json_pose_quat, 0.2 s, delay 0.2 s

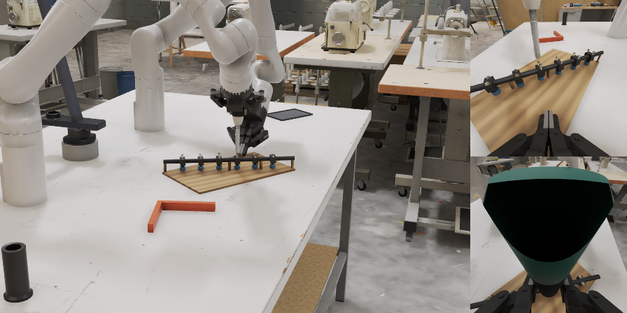R 460 15 940, -20 74 -65, 97 26 0, 30. L 436 138 789, 1 -82 -58, -100 -1 -1, 0. Camera 946 -1486 1326, -30 90 -31, 95 32 1
{"right": {"position": [0.460, 0.015, 0.940], "rotation": [0.333, -0.554, -0.719, -0.255], "gripper": 0.030}, "left": {"position": [0.436, 0.138, 0.789], "rotation": [0.322, 0.630, -0.625, 0.330], "gripper": 0.000}}

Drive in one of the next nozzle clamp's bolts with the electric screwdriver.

{"right": {"position": [0.460, 0.015, 0.941], "rotation": [0.333, -0.554, -0.719, -0.256], "gripper": 0.000}, "left": {"position": [0.434, 0.138, 0.778], "rotation": [0.318, 0.635, -0.626, 0.322]}}
